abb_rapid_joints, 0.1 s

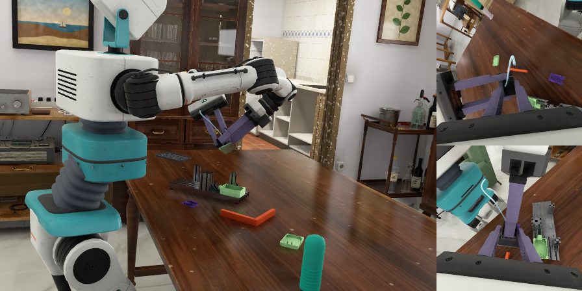R joints 103 16 -116 59 -27 96 104, 441 -55 986, -60 37 -71, 79 45 -42, 44. L joints 80 35 -76 107 -81 60 -74, 434 -43 986, 2 -68 -74, -62 57 -54, 27. Torso joints 339. Base. Camera -438 -1248 1292, 57 80 -21, 82 -57 7
T_ROB_R: MoveAbsJ [103.1,16.4,-115.9,58.6,-26.6,96.2,103.6], vmax, fine, tool0;
T_ROB_R: g_MoveTo 43.9;
T_ROB_L: MoveAbsJ [80.1,35.1,-75.5,106.9,-81.3,60.4,-73.6], vmax, fine, tool0;
T_ROB_L: g_MoveTo 27.4;
Set_torso [339.3];
Set_base [0.0,0.0,0.0];

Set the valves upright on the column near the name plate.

T_ROB_R: MoveAbsJ [103.2,16.0,-115.7,56.4,-26.5,98.0,103.1], vmax, fine, tool0;
T_ROB_R: g_MoveTo 49.9;
T_ROB_L: g_MoveTo 0.4;
